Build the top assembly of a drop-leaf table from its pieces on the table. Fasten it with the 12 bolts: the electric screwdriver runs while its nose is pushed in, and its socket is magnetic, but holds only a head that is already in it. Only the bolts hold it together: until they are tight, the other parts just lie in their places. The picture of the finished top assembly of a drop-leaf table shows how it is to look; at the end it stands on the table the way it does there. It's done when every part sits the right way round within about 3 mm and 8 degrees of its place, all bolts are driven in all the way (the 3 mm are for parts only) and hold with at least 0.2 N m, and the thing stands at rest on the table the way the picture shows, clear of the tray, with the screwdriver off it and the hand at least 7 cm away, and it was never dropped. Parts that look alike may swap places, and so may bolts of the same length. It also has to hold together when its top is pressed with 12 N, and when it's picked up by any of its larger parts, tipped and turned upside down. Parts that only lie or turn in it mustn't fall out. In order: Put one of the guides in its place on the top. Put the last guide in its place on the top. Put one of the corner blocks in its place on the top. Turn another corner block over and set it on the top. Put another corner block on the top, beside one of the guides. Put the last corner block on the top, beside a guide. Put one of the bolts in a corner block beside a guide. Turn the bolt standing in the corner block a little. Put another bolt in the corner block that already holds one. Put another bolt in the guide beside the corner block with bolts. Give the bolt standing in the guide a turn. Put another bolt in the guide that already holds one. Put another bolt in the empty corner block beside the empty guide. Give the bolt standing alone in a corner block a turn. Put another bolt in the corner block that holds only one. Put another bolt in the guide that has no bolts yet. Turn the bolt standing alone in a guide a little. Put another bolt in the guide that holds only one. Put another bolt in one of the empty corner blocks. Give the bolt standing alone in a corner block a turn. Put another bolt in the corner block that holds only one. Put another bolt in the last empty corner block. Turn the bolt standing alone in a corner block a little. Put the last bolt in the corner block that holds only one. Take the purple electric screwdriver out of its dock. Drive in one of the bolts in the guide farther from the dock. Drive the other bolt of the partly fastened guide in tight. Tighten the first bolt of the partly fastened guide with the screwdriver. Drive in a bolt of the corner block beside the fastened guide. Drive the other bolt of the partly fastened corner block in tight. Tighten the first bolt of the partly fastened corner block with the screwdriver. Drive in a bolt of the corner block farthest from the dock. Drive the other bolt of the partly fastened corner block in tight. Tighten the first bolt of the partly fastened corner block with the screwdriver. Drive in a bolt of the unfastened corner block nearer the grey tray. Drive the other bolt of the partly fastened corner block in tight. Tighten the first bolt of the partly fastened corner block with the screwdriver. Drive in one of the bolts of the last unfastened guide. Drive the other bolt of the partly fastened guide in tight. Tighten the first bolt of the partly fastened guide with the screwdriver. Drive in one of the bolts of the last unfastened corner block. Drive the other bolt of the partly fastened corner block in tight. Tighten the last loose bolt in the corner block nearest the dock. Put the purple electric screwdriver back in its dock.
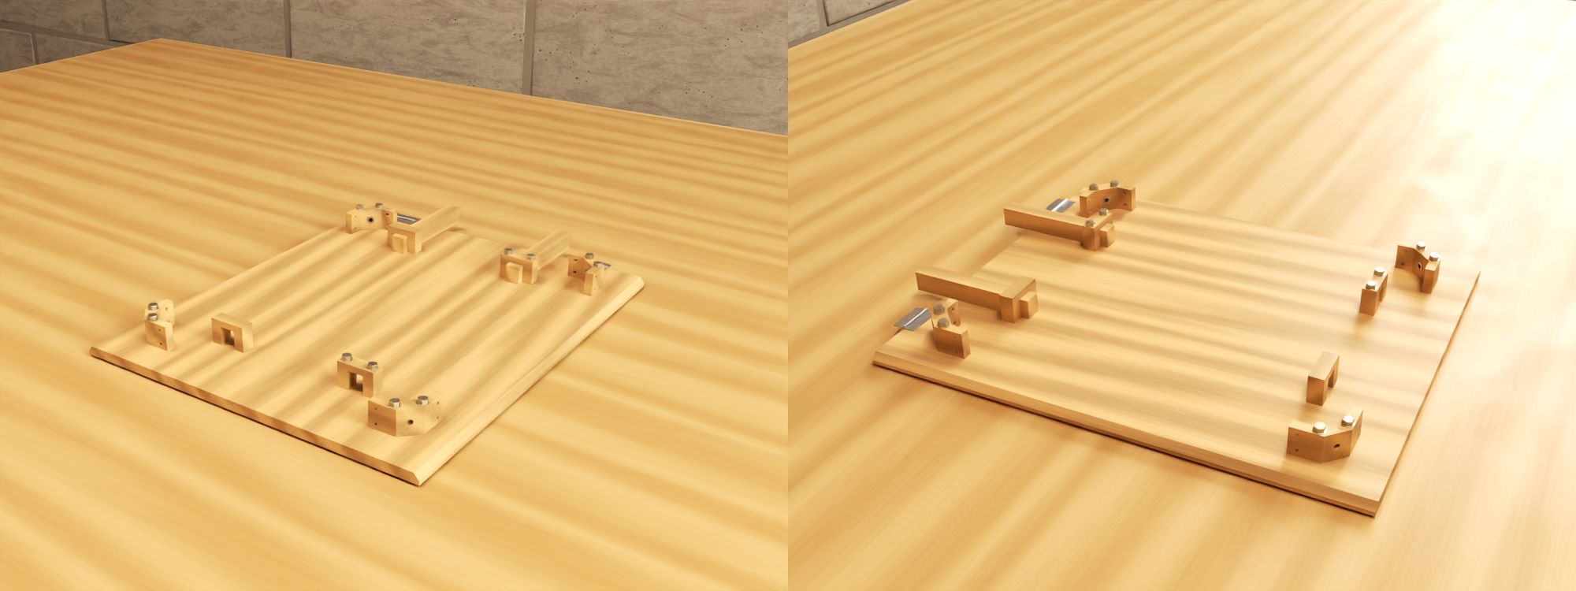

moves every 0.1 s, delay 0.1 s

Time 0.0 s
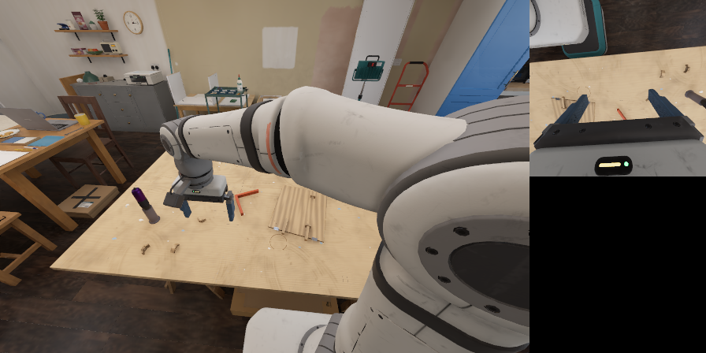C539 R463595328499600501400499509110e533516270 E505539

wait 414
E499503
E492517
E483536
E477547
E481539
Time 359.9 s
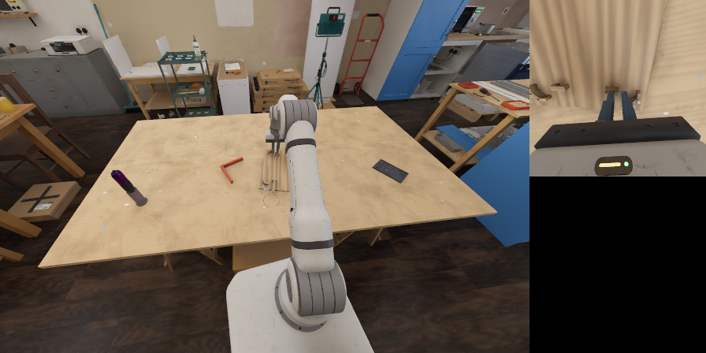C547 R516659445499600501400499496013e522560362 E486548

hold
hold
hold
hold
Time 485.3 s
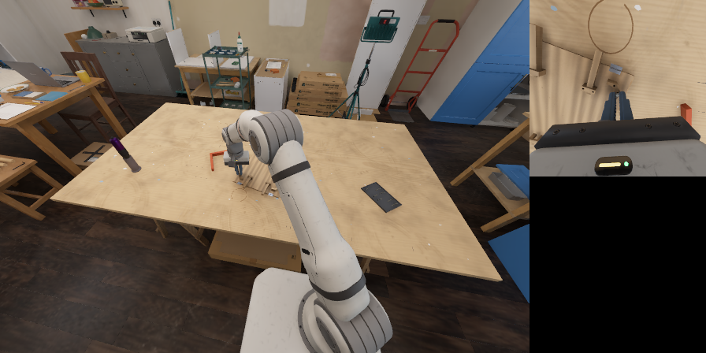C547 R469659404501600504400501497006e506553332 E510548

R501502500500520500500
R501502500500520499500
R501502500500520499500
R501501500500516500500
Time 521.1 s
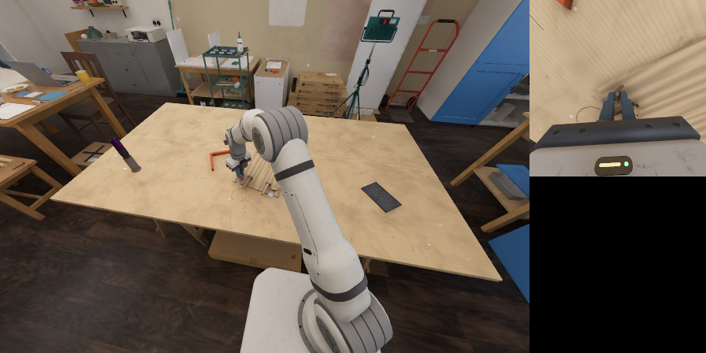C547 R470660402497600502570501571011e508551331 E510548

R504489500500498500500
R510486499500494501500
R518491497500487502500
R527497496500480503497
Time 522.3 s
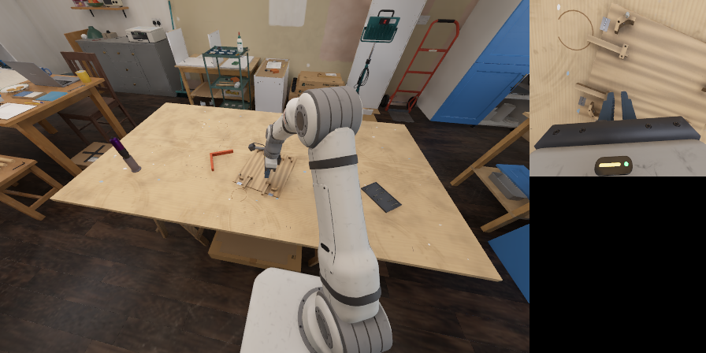C547 R504655397484599498492501600012e528540327 E510548

R544500494504469506500
R544499495504469505500
R543499494505469505500
R542499494506470506500
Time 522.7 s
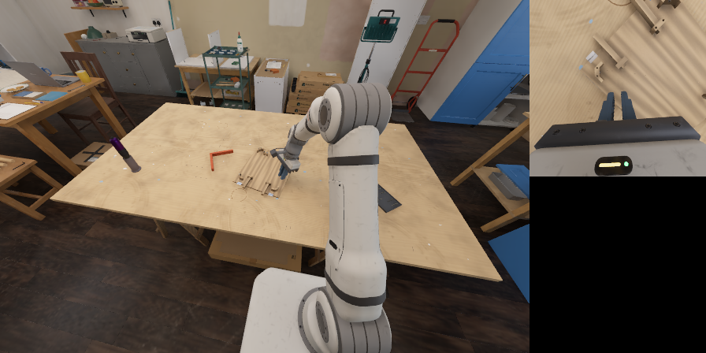C547 R522655394478597496451493587012e539538327 E510548

R542500494506470507500
R543499494506470507500
R543499495507470506500
R543499495508470506500
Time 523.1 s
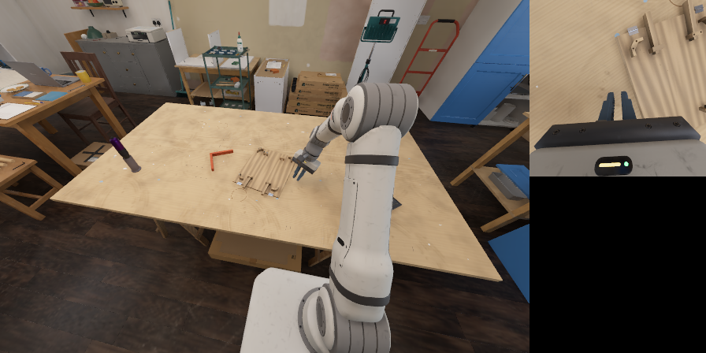C547 R540655391471595494421480558012e549538327 E510548

R543499494508470507500
R543499493508471507500
R543499493509471507500
R542499493509471507500
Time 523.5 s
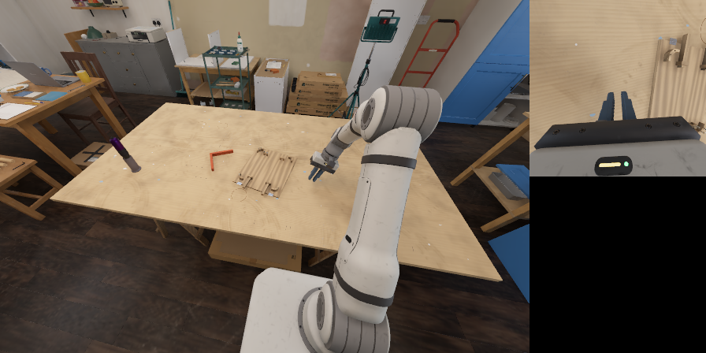C547 R558654389465593491408467519012e559539327 E510548

R543499494510471508500
R543499495510471508500
R543499495511472508500
R543498495511472508500
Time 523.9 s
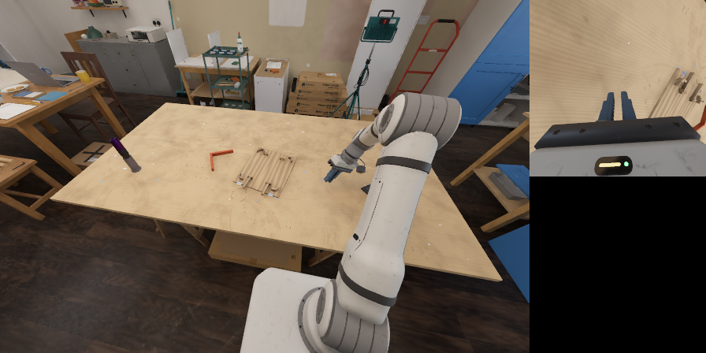C547 R575654387458590489413457476012e570542327 E510548

R543498495512472508500
R543499495512472509500
R542499495513473509500
R542499494513473509500
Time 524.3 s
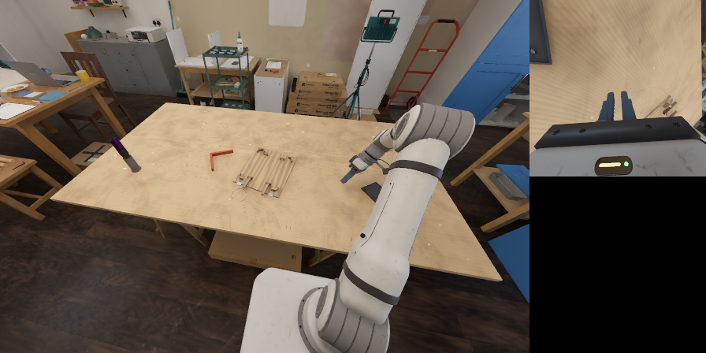C547 R593654385452587486436455438012e581548328 E510548

R543499493514474509500
R543500493514474509500
R543500494515474509500
R542499495515474509500
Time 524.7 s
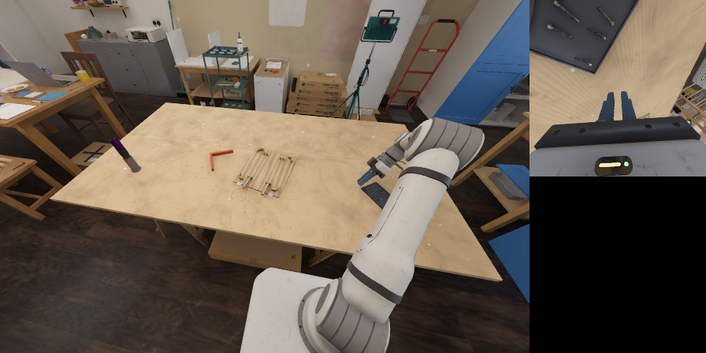C547 R609653383447584485465462414012e592556328 E510548

R542499494515475510500
R542499494515475510500
R540499494515476510500
R535501494514479508500
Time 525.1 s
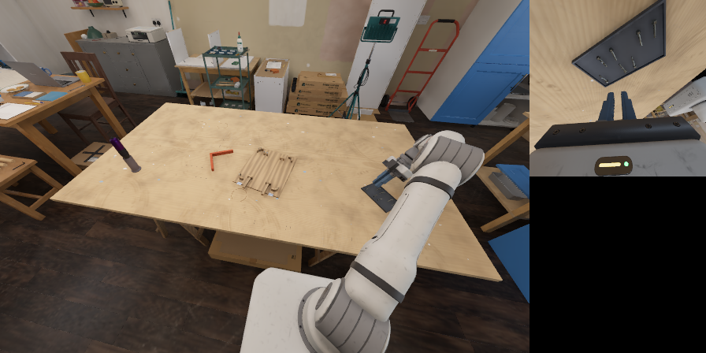C547 R626653381442580482503480402012e603567328 E510548

R529505495512484507500
R521510497509488505500
R513516499505493503500
R505515500502497501500
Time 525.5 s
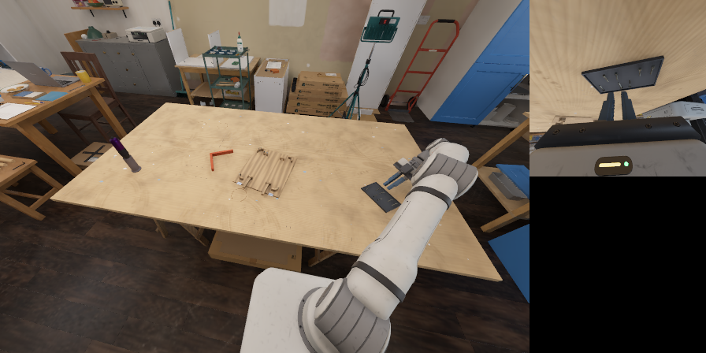C547 R639656379439577481529499404012e611580328 E510548

R501508499
R501502499500500500500
hold
R500500500
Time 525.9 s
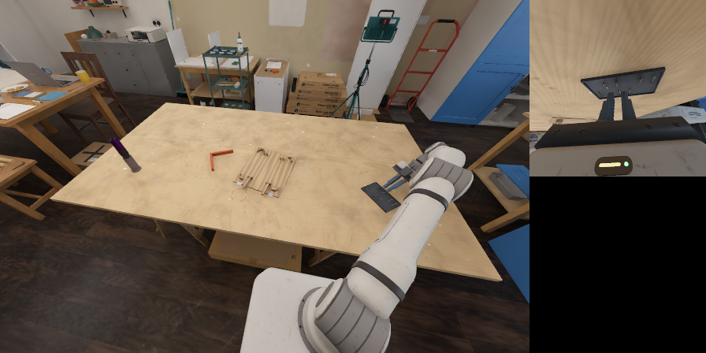C547 R640659379439576481531500405012e612584328 E510548

hold
hold
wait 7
R500503500
R500508500500499500500
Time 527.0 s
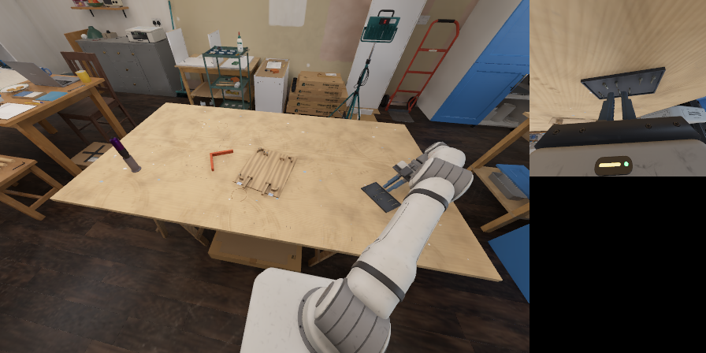C547 R640659379439576481531500405012e612584328 E510548

R500511501500498500500
R500510501
R500509500
R500508499
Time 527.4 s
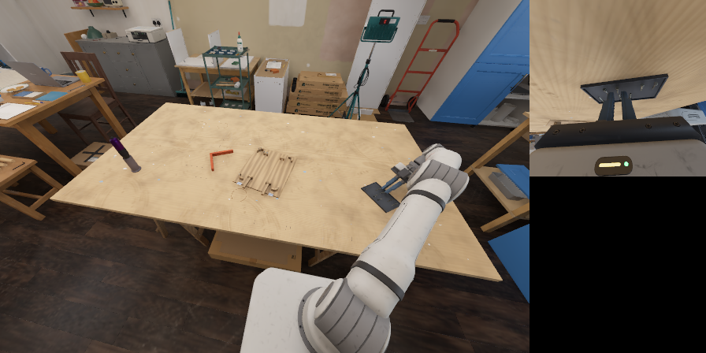C547 R640663379439576479532500405012e613587329 E510548

R500506500
hold
R500501500
hold
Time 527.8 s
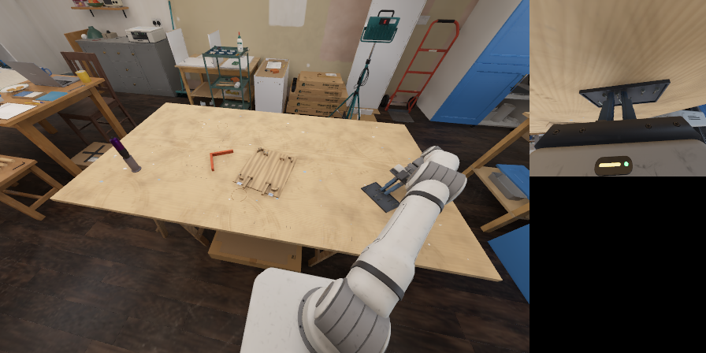C547 R640665379439576479532500405012e613588329 E510548

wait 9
R500501500500500500488
hold
hold
hold
hold
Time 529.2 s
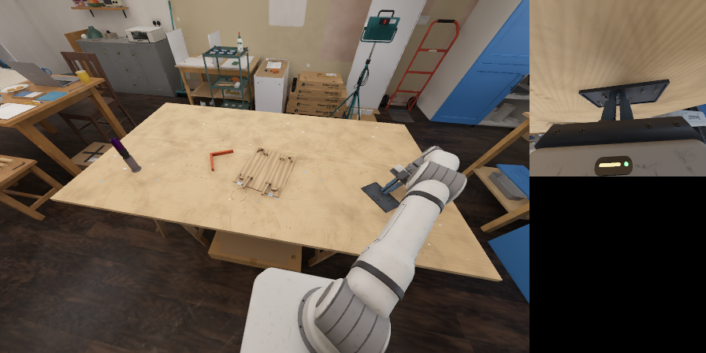C547 R640665379439576479532500405006e613588329 E510548

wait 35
R499497501
R498488501
R491482500497499498500
R477484499491498494500
R463490500487497491500
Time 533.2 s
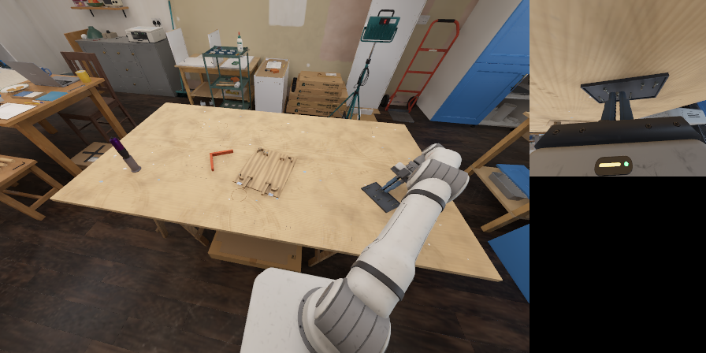C547 R639661379440577478532499405006e612585329 E510548

R456494500485496489500
R455496498486495488500
R455497498487493486500
R456497499489492485500
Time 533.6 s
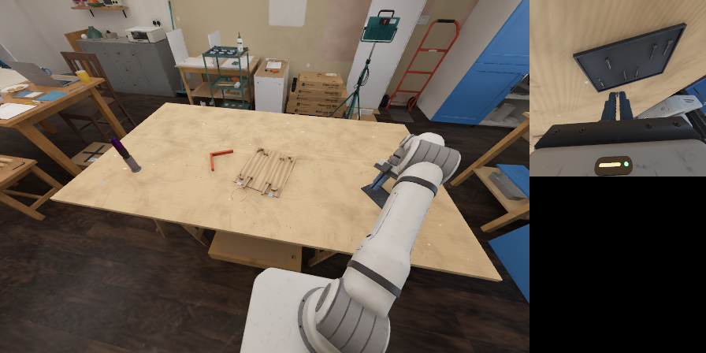C547 R622658379452579461535476410006e599573334 E510548

R457497499491491484500
R457497500493491484500
R457497500494490484500
R458497501496490484500
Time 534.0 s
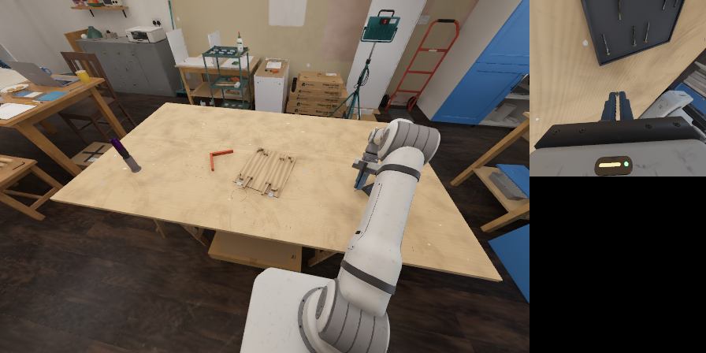C547 R605657378476580445538456419006e582562338 E510548

R458498502498489484500
R458497503499488485500
R458498503501488485500
R458498504502488485500
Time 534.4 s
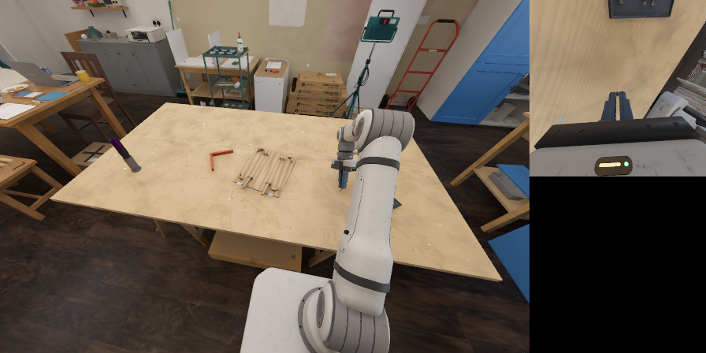C547 R587656379503580441539444427006e565555340 E510548

R458497504504487486500
R459497504505486487500
R459497504507486488500
R459497505508486489500
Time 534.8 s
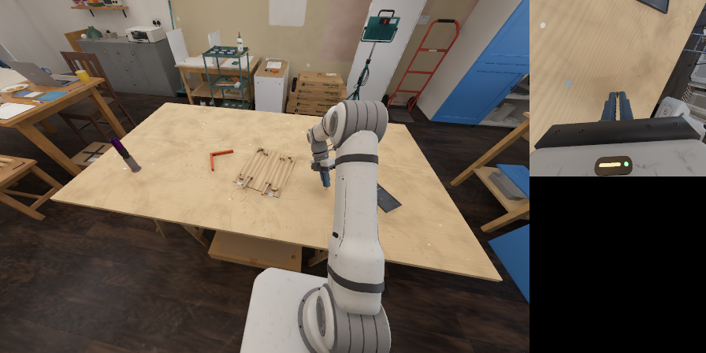C547 R570655381530580448540440431006e548550339 E510548

R458497506509486490500
R458497506509486490500
R457497506510486491500
R456498507511486493500
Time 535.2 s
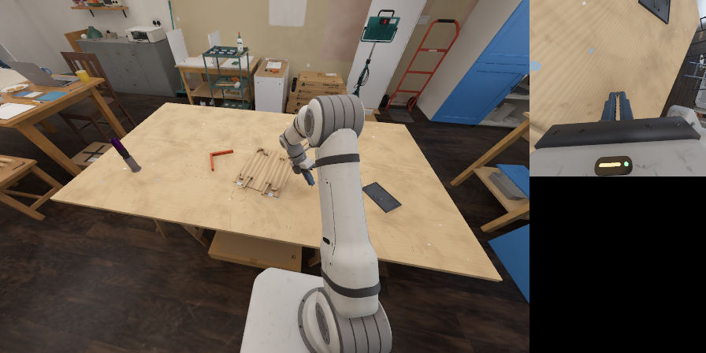C547 R553654383551579465544441432006e533546334 E510548

R455498507512486495500
R454497507513485496500
R453496507513485497500
R452497506513486498500
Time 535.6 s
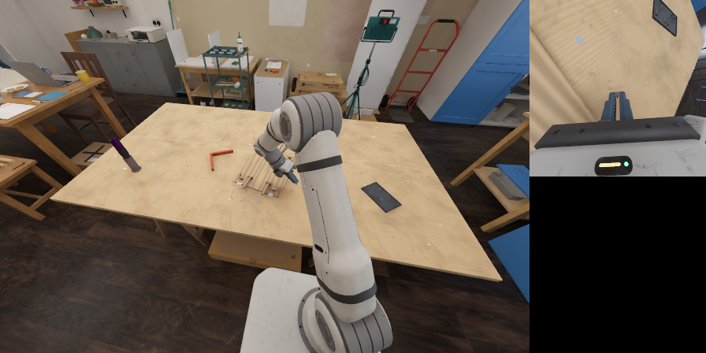C547 R535653386562578490553449433006e520543328 E510548

R451497507514486500500
R450497508514486501500
R448497508514486503500
R447498507514486504500
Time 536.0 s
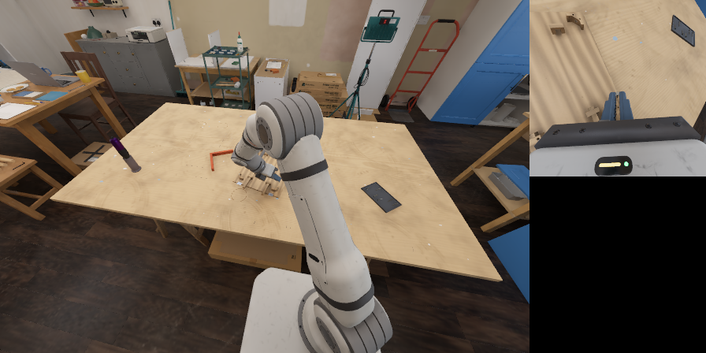C547 R517652388563576514564459435006e510541321 E510548

R445497507514486506500
R443497507513487507500
R442497507513487508500
R444498506512487509500
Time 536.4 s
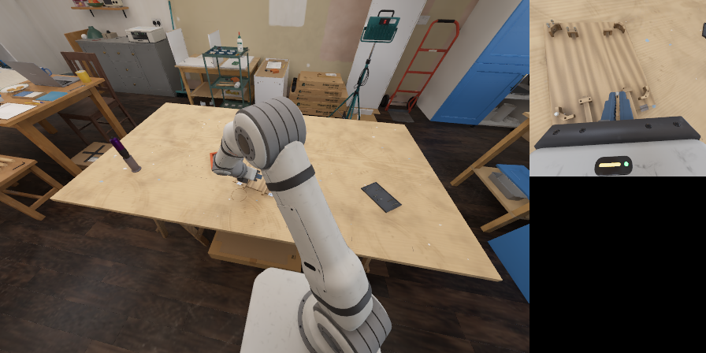C547 R495650391553574540578475442006e501540315 E510548

R448500505510489509500
R458504504507491508500
R474511503504495505500
R489513501502497503500
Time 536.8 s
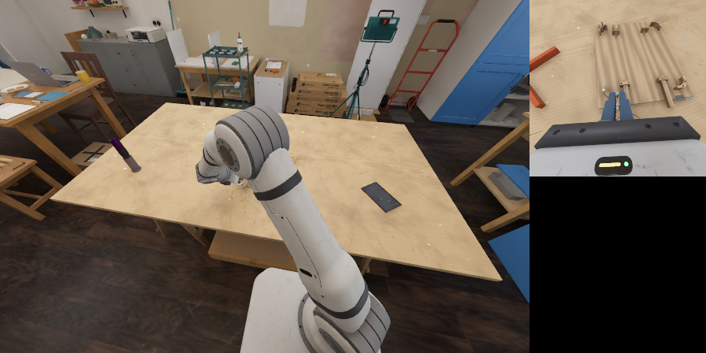C547 R471650394535572560589494455006e495542312 E510548

R498509500
hold
hold
hold
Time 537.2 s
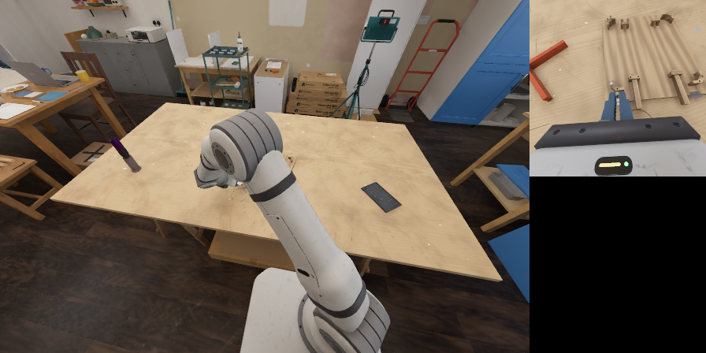C547 R468654394532571562590498457006e493543312 E510548

hold
hold
R500500500
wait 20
R502500503500501499500
R503500507499502498500
R504500509499503497500
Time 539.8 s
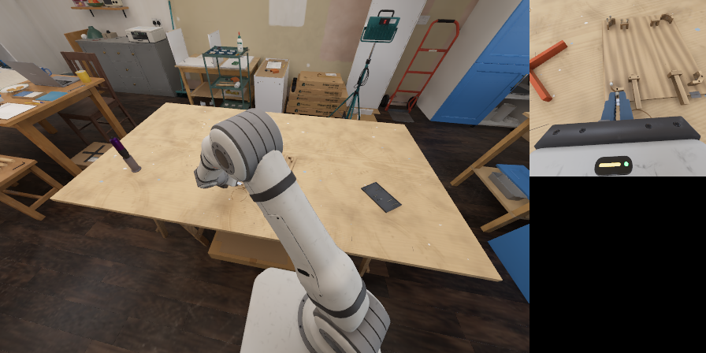C547 R468654394532571562590497457006e493544313 E510548

R504499509499503497500
R504499507
R502499507499502499500
R501500504500501499500
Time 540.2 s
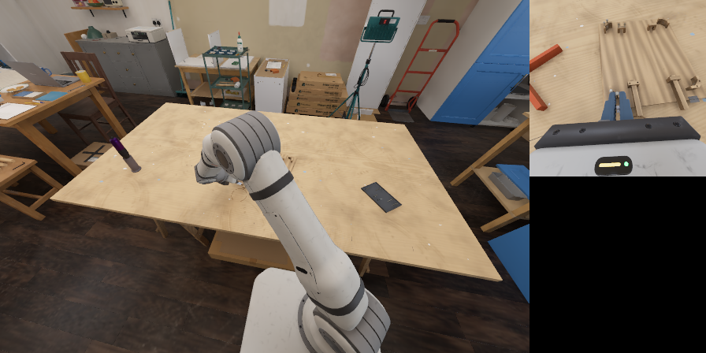C547 R470654397537571560588493453006e493546315 E510548

R500502501
hold
R500502499
R500502500
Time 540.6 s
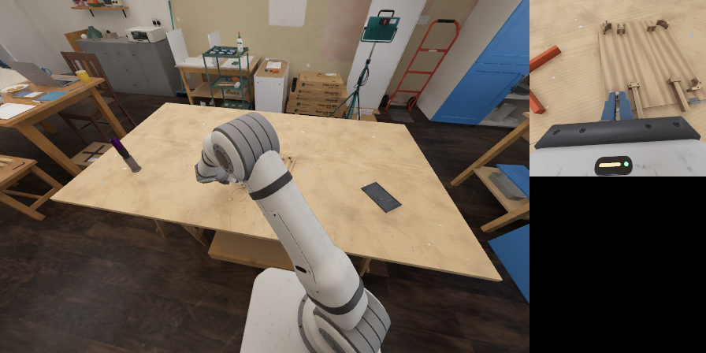C547 R470654399538571559588492452006e492547316 E510548

R500502500
R500502500
R500502500
R500503500
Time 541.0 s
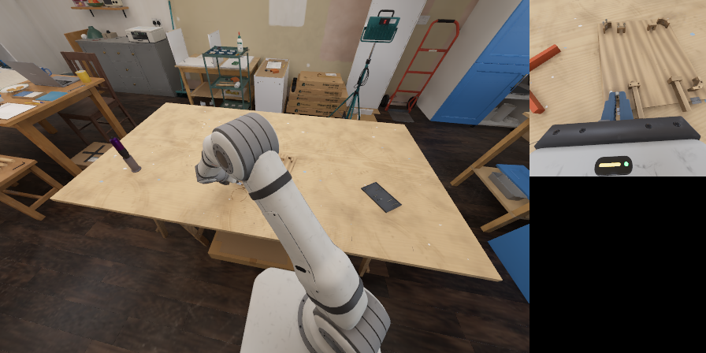C547 R470655399538571559588493452006e492547316 E510548

hold
R500502500
hold
hold
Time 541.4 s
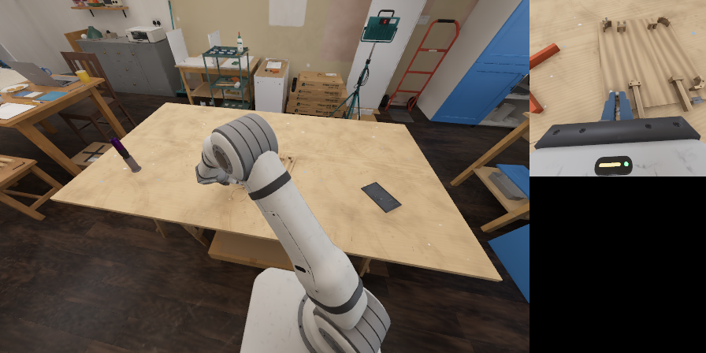C547 R470656399538571559588492452006e492548317 E510548

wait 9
R500501500
R500503500
R500505500
R501506500500500500514
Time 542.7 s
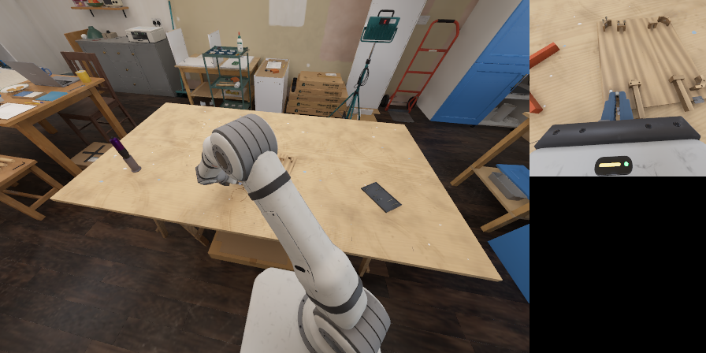C547 R470657399538571559588492452006e491548317 E510548

R501504500500500500507
hold
hold
hold
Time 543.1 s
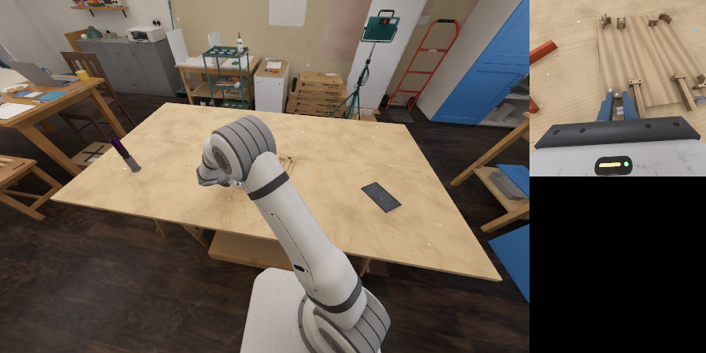C547 R471659399538571559588492452017e491549317 E510548

hold
hold
R500497500
R500492500
R500490500498500501500
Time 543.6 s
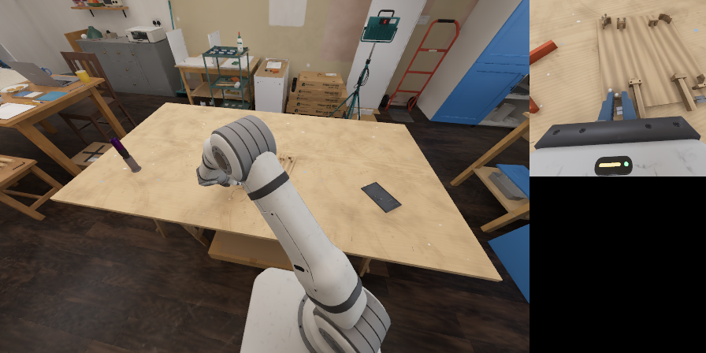C547 R471658399538571559588492452013e491549317 E510548

R500491499495500503500
R500495499491500505500
R500498500487499508500
R500500500485499509500
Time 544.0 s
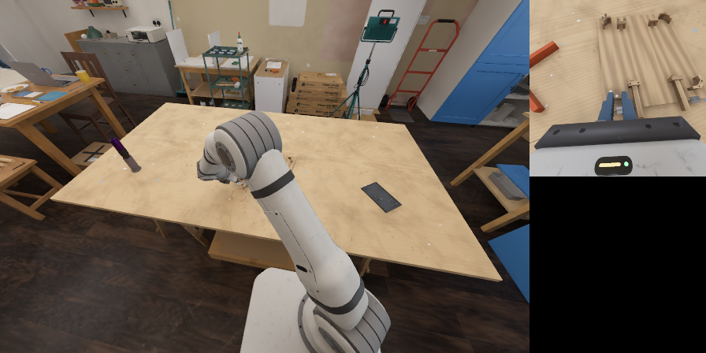C547 R471655398536574556588493453013e494546316 E510548

R500501500484499510500
R499501499483499510500
R500500499484499510500
R500500499484499510500
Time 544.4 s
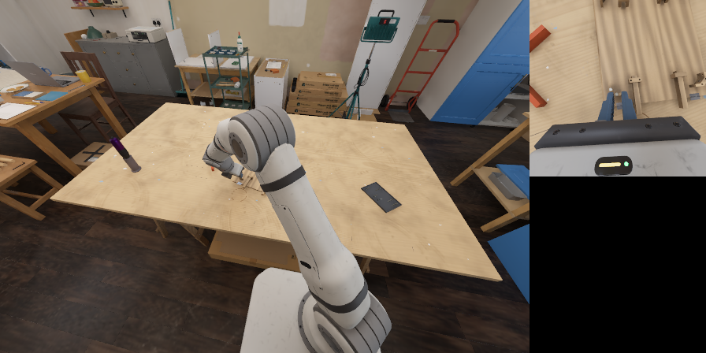C547 R471656399526588539589494455013e500544319 E510548

R500500500484499510500
R500501500483499510500
R499501499484499510500
R499501499486499509500
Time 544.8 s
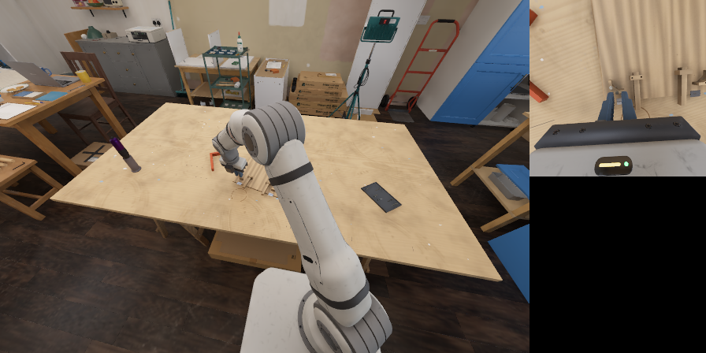C547 R470656399510598516591497458013e505545324 E510548

R500500500489499507500
R500499500493499505500
hold
hold
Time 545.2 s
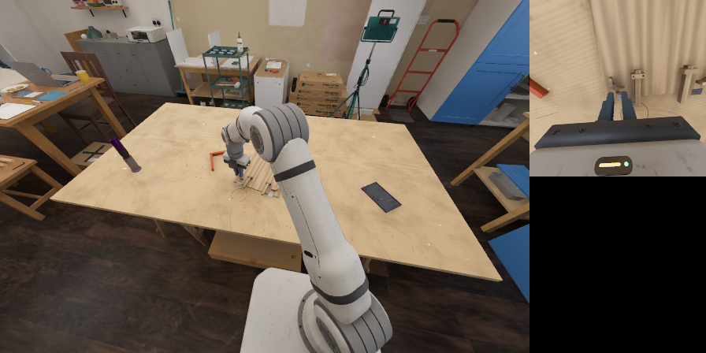C547 R470656398500600500591500459013e507548328 E510548

hold
hold
hold
R500500500
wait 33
R500502500
R501505499
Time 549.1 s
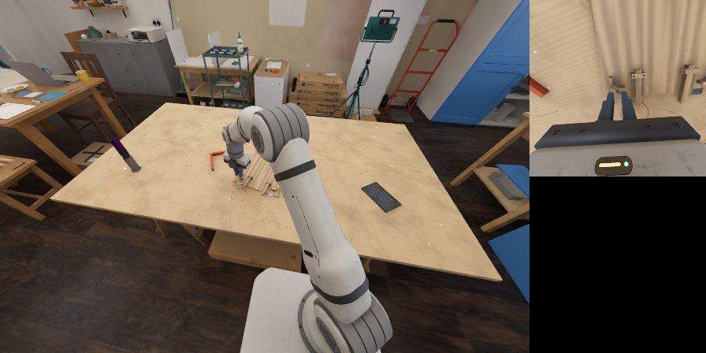C547 R470656398500600500592500460013e508548328 E510548

R501508499
R500507500
R500505500
R500503500
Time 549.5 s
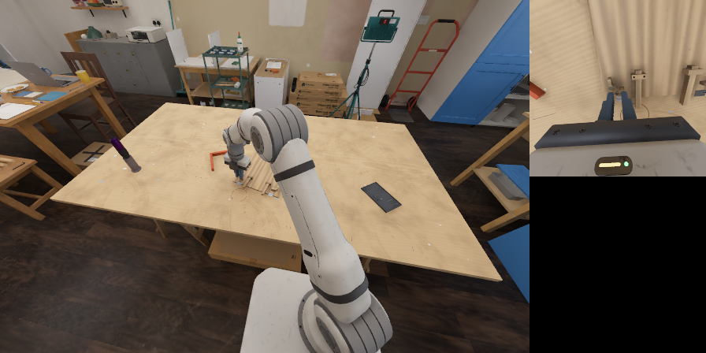C547 R470659398500600500592500460013e507549329 E510548

R500502499
hold
hold
R500500500500500500487
